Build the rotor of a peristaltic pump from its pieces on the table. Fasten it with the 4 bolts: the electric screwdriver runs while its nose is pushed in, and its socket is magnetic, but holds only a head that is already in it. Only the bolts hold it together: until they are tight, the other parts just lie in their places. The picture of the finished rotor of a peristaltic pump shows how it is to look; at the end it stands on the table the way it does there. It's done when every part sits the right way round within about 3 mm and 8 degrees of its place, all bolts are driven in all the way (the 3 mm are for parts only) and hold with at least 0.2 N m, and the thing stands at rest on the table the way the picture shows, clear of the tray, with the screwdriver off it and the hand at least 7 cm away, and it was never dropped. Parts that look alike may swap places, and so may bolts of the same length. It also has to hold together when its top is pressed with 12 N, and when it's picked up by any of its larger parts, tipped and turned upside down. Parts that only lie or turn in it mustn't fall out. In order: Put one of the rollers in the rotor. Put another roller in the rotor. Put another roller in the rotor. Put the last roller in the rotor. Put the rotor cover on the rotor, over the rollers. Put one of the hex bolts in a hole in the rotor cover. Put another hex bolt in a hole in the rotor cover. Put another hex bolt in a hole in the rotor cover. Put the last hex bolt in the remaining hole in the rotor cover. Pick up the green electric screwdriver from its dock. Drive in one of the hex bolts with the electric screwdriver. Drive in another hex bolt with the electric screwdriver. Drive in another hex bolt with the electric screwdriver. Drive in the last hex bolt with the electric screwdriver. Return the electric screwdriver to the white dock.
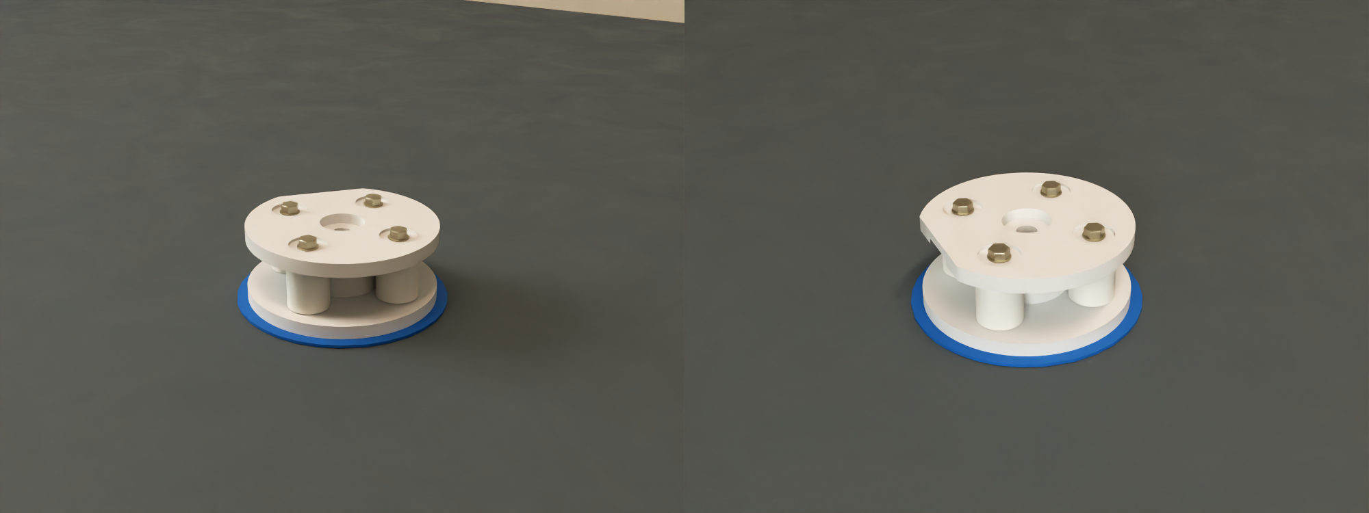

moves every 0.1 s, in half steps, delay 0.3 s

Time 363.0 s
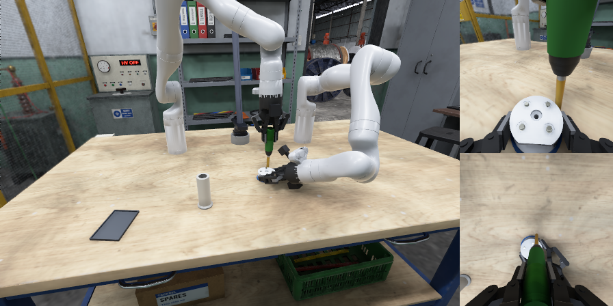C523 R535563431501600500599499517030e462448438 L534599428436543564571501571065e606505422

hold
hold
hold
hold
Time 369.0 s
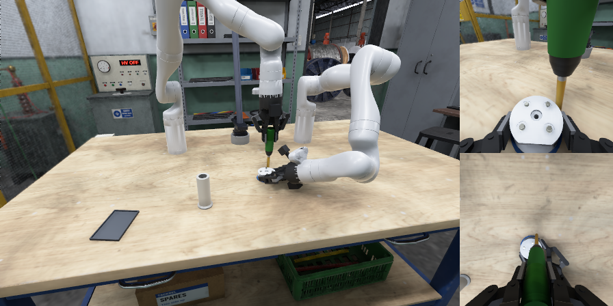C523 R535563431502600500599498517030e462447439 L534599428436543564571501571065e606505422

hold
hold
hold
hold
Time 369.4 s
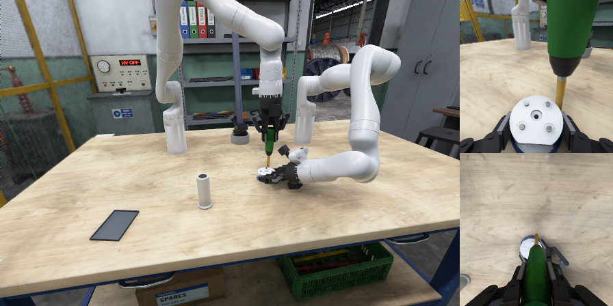C523 R535563431502600500599498517030e462447439 L534599428436543564571501571065e606505422

hold
hold
hold
hold
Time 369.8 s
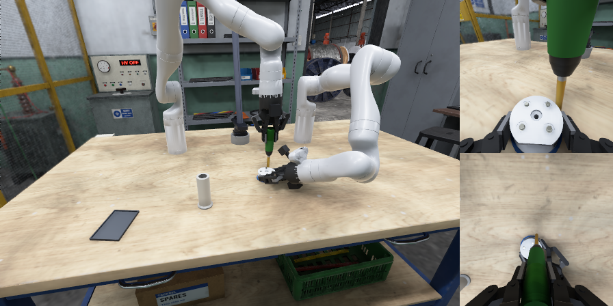C523 R535563431502600500599498517030e462447439 L534599428436543564571501571065e606505422

hold
hold
hold
hold
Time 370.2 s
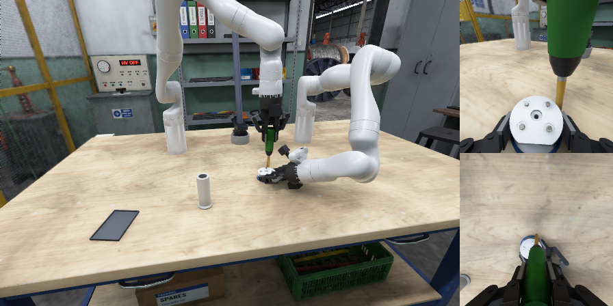C523 R535563431502600500599498517030e462447439 L534599428436543564571501571065e606505422

hold
hold
hold
hold
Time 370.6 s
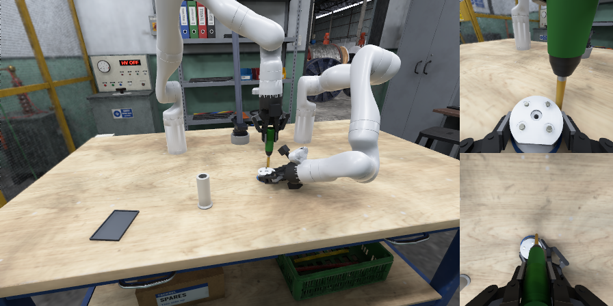C523 R535563431502600500599498517030e462447439 L534599428436543564571501571065e606505422

hold
hold
hold
hold
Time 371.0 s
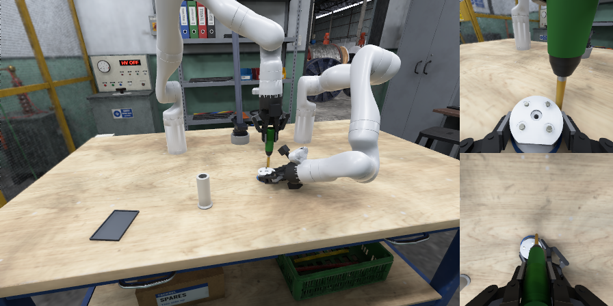C523 R535563431502600500599498517030e462447439 L534599428436543564571501571065e606505422

hold
hold
hold
hold
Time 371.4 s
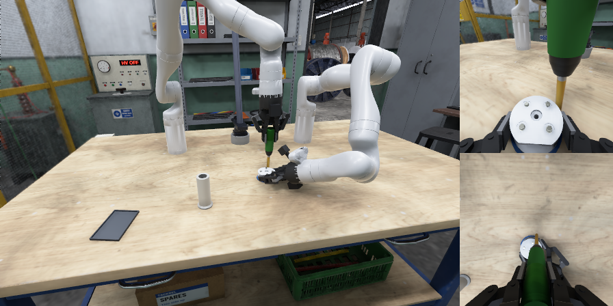C523 R535563431502600500599498517030e462447439 L534599428436543564571501571065e606505422

hold
R489518503
R489516503
R489514503
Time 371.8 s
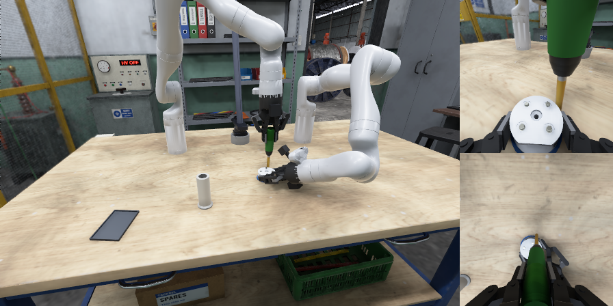C523 R535563431502600500599498517030e462447439 L534599428436543564571501571065e606505422

R489508503
R491502503
R493496504
R494490505
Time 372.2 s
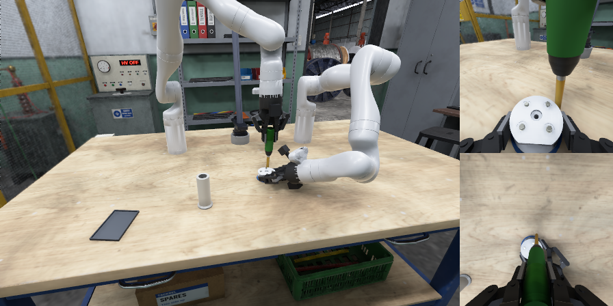C523 R534563432501600500599499517030e463448439 L534599428436543564571501571065e606505422

R497482503
R501468502
R502464501
R500462500
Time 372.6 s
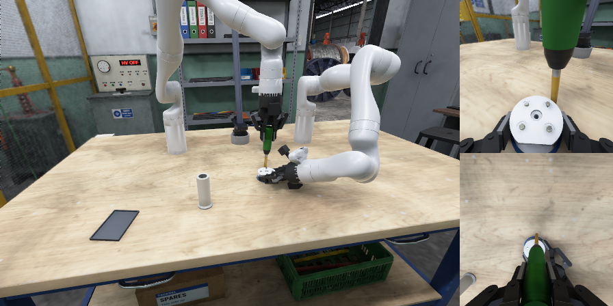C523 R533562432498600500599502517030e463447439 L534599428436543564571501571065e606505422

R499466502496500499500
R501472502492500500500
R501482502486500498500
R499488498482500497500
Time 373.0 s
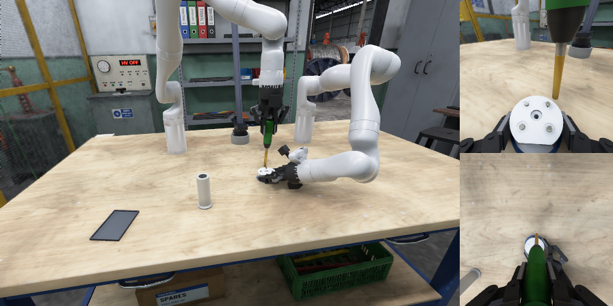C523 R533555432498600500599502517030e461445441 L534599428436543564571501571065e606505422

R498494499484500497500
R500496500488500498500
hold
R500498500
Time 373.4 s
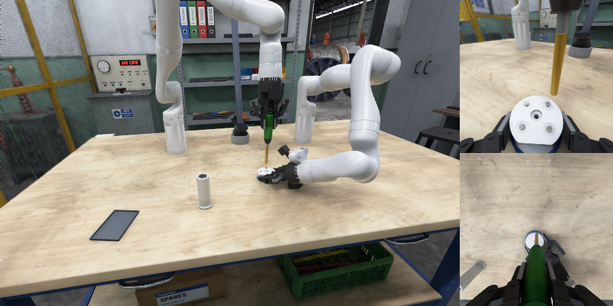C523 R533551432500600490599502517030e460441448 L534599428436543564571501571065e606505422

hold
hold
hold
hold
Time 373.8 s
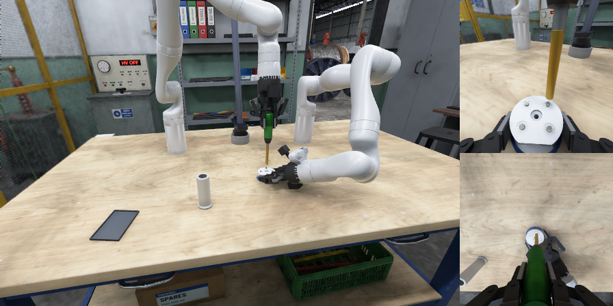C523 R533551432500599485599502516030e460440450 L534599428436543564571501571065e606505422

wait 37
R500500500
R500502500
R500506500
R498508499
R498510499
R500508500
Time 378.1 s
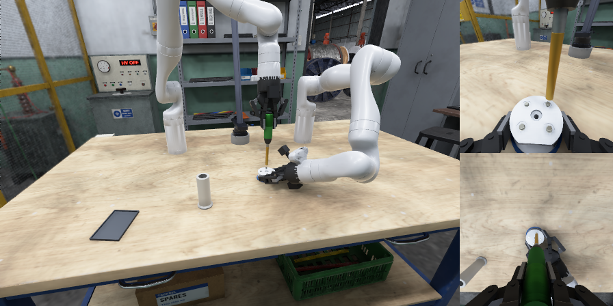C523 R533551432500599485599502516030e460440450 L534599428436543564571501571065e606505422

R501504498
hold
hold
hold
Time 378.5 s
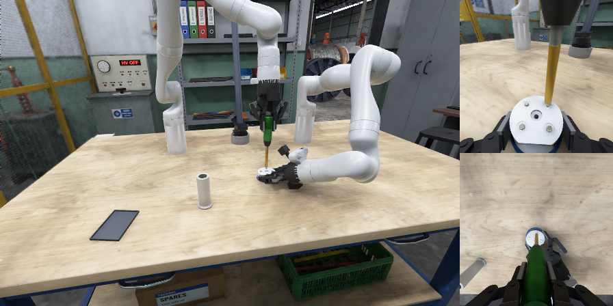C523 R533553432500599485599502516030e461440450 L534599428436543564571501571065e606505422

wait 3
R500504500
R500510500
R499514502
R499518502
R499518502
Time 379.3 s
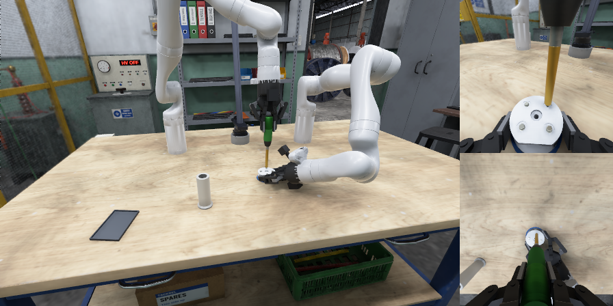C523 R533554432500599485599502516030e461440449 L534599428436543564571501571065e606505422

R498516501
hold
R499516504
R501518504
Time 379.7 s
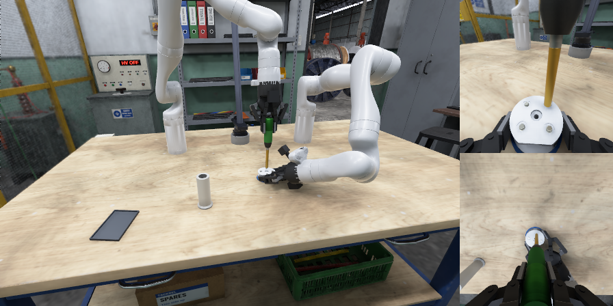C523 R533555432500599484599503516030e462441449 L534599428436543564571501571065e606505422

R501516504
hold
hold
R496514501
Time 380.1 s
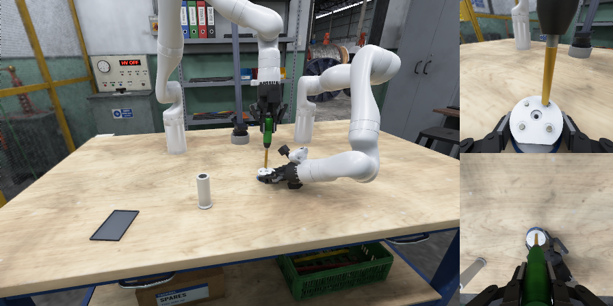C523 R533555432499599485599504516030e462441449 L534599428436543564571501571065e606505422

hold
R496512501
R496514501
hold
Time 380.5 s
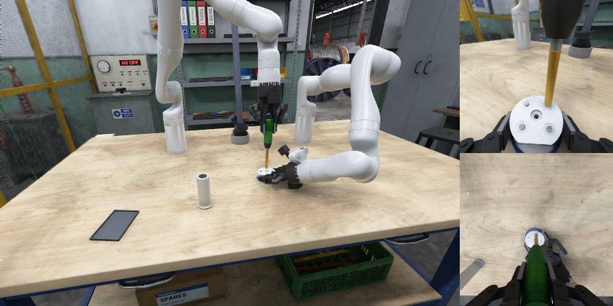C523 R533555432500599485599502517030e462441449 L534599428436543564571501571065e606505422

R498514499
R498516499
hold
hold
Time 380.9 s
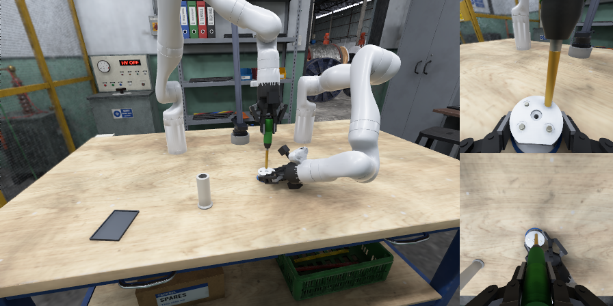C523 R533555432501599485599502517030e461441449 L534599428436543564571501571065e606505422

hold
hold
hold
hold
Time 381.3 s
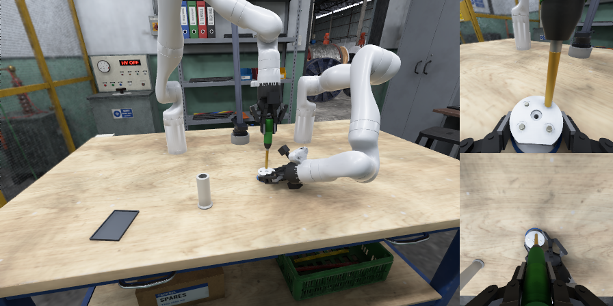C523 R533556432500599485599502517030e462441449 L534599428436543564571501571065e606505422

hold
hold
R496516501
hold
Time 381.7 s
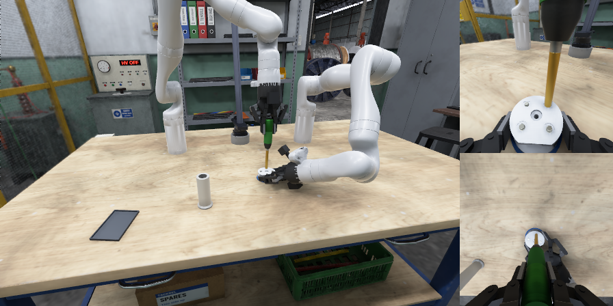C523 R533556432500599485599502517030e462441449 L534599428436543564571501571065e606505422

hold
hold
hold
hold
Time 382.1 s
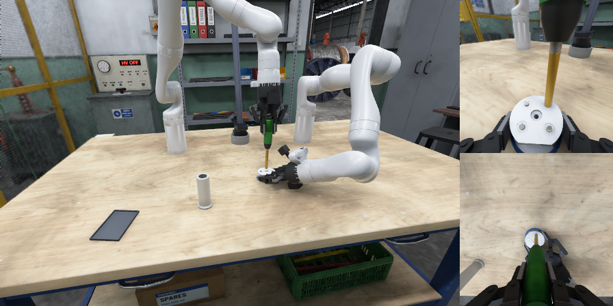C523 R533556432500599485599502517030e462441449 L534599428436543564571501571065e606505422

hold
R498516501
hold
hold
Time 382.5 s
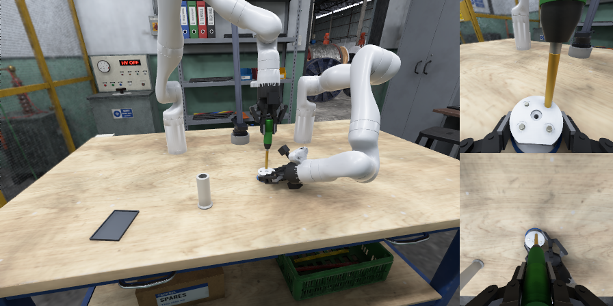C523 R533556432500599485599502517030e462441449 L534599428436543564571501571065e606505422

hold
hold
hold
hold
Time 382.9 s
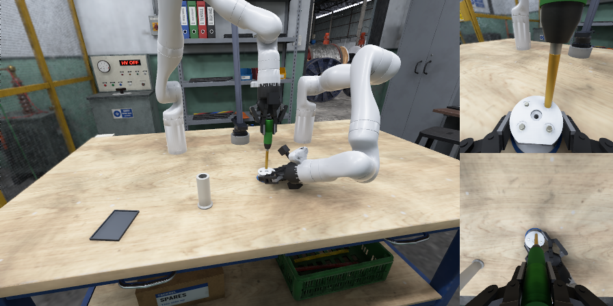C523 R533556432500599485599502517030e462441449 L534599428436543564571501571065e606505422

hold
R496516501
hold
hold
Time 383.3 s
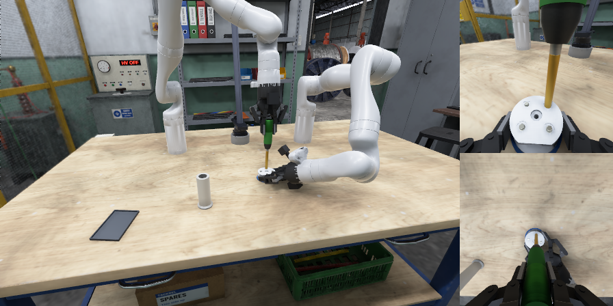C523 R533556432500599485599502517030e462441449 L534599428436543564571501571065e606505422

hold
hold
hold
hold
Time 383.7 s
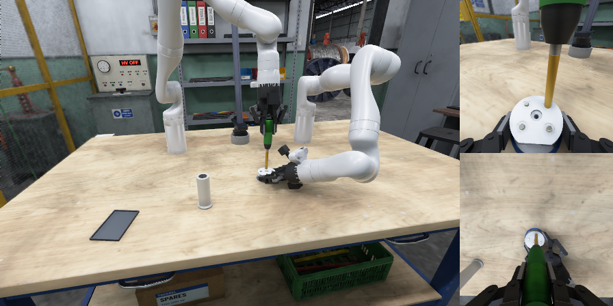C523 R533556432501599485598502517030e462441449 L534599428436543564571501571065e606505422

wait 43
R498514501
R498510499
R498504499
R496494499
R493484504
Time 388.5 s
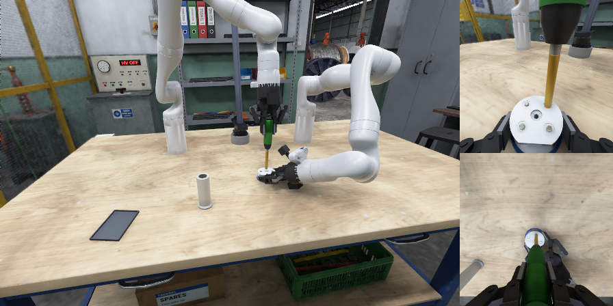C523 R533556432500599485599502517030e462441449 L534599428436543564571501571065e606505422

R487470509
R482452511
R478446504501506502500
R474450488502512501500
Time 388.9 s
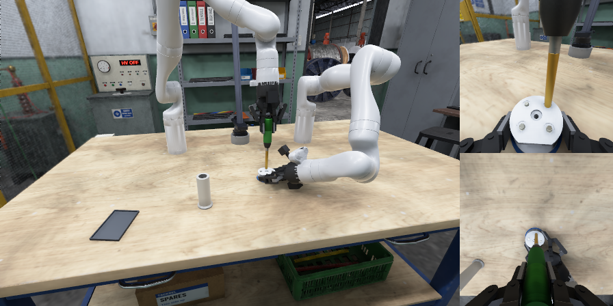C523 R532554433501599485599501516030e460440449 L534599428436543564571501571065e606505422

R477456460502520499500
R478464435502528501500
R477470416502534501500
R470476412502536501500
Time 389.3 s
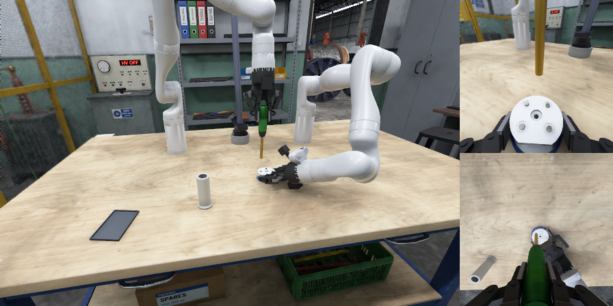C523 R527543432500599486599502511030e454436454 L534599428436543564571501571065e606505422

R455476415502538501500
R438472427500540500500
R425470438498542499500
R416470445498542499500
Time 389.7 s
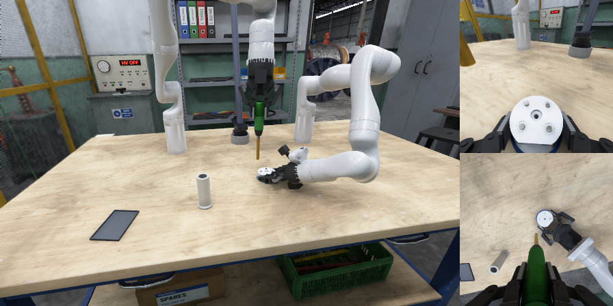C523 R521537414496599488599502485030e452437451 L534599428436543564571501571065e606505422

R410472446499542502500
R409470447499542502500
R411470450499540502500
R414474453499538502500
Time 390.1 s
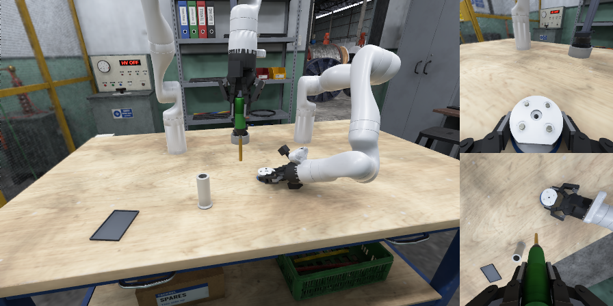C523 R504531401493599489590502456030e445436452 L534599428436543564571501571065e606505422

R425486457498536501500
R443502466498528501500
R465516479499518502500
R480524490499510502500
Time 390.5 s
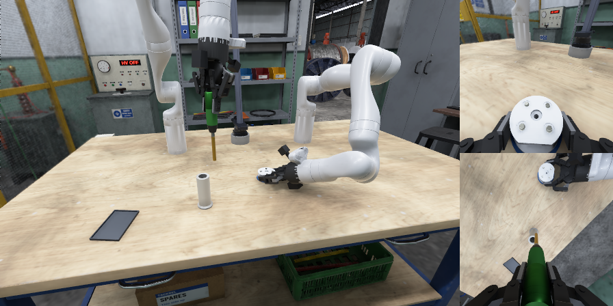C523 R485526391489599492572502431030e439434454 L534599428436543564571501571065e606505422

R493522496
R498514499
hold
hold
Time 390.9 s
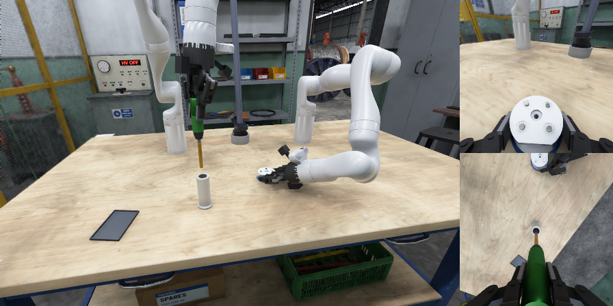C523 R478529387487599492563502423030e438435453 L534599428436543564571501571065e606505422

hold
hold
hold
hold
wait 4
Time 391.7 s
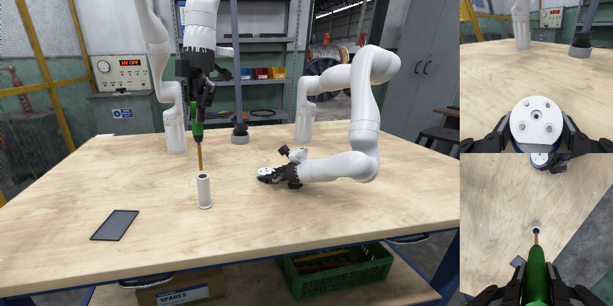C523 R478531387487599492564502423030e438435453 L534599428436543564571501571065e606505422

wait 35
R500502500
R500508500
R500518500
R502530501
R502540501
R502548501
R502550501
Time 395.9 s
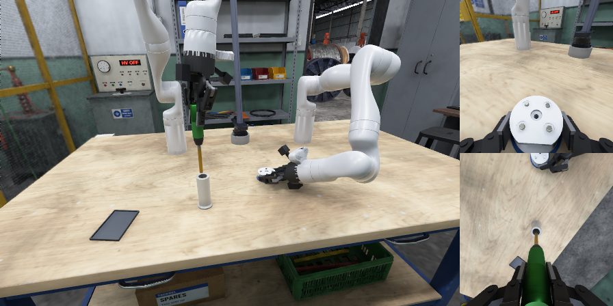C523 R478534387487599492564502423030e438435452 L534599428436543564571501571065e606505422

R502552501
R502550501
R501548502
R501540502
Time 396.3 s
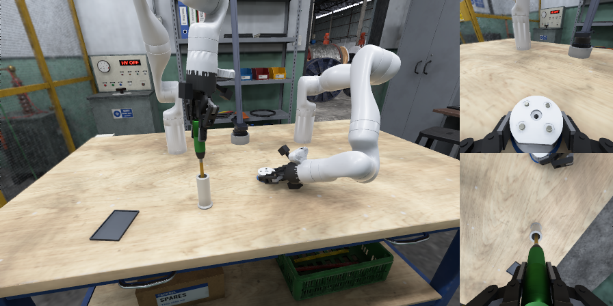C523 R479544387487599492564502423030e439437449 L534599428436543564571501571065e606505422

R499534502
R500526500
R501520502
R502516501
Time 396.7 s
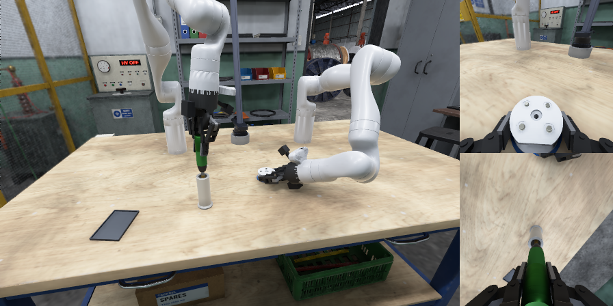C523 R479555387487599492564502423030e440439445 L534599428436543564571501571065e606505422

R500514500
R500510500
R500506500
hold
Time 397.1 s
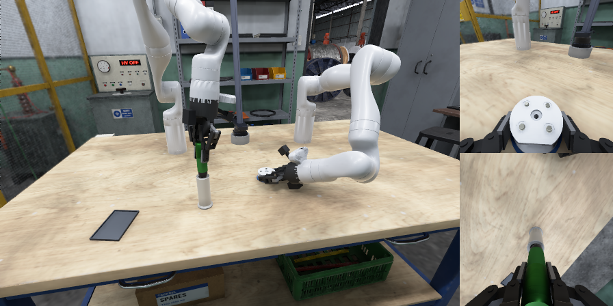C523 R479559387487599492564502423030e441440443 L534599428436543564571501571065e606505422

hold
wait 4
R501502498500500500521 L500502500500498500517
hold
hold
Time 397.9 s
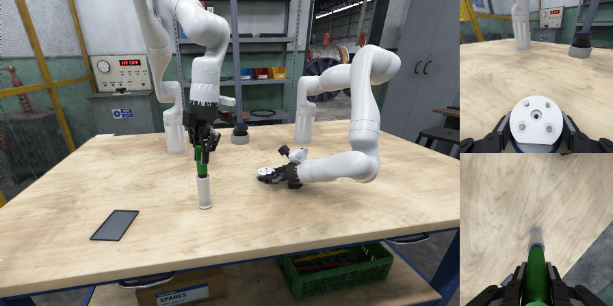C523 R479560388487599492564503423030e441440442 L534599428436543564571501571065e606505422

R501500498499500498500
hold
hold
hold
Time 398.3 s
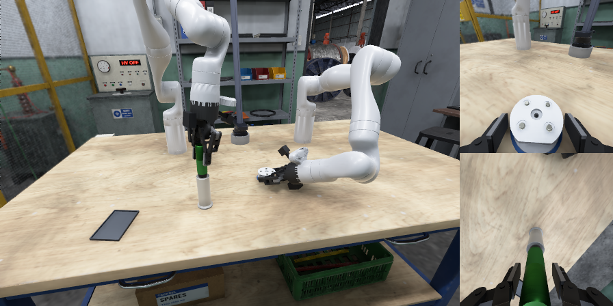C523 R479561387487599492564502423051e441441442 L534599428436543563571501571083e606505422

R500496500 L503496497
R500490500 L506492494
R502476501 L515486486
R500464500 L520480481
